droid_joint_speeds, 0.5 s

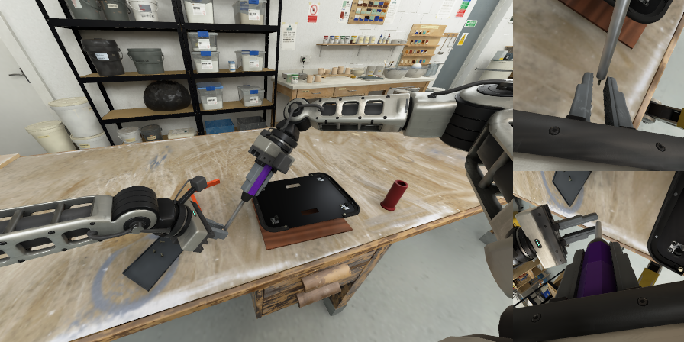R joints 107 50 -112 95 -40 66 14, 439 -133 195, -17 64 -75, 19 -73 -66, 29. L joints 85 32 -100 111 -105 41 8, 415 -39 100, 17 -60 -78, -97 -26 -1, 15. Torso joints 351. Base. Head -20 35. Camera 123 -30 481, 77 -28 -57, -34 -94 0

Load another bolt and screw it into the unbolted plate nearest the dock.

[0.17, 0.07, -0.03, -0.19, -0.08, 0.34, -0.05, 1.00, 0.04, 0.17, -0.01, 0.08, 0.17, 0.02, -0.27, 0.87, 0.009, 0.000, 0.000, 0.000, 0.00, 0.00]
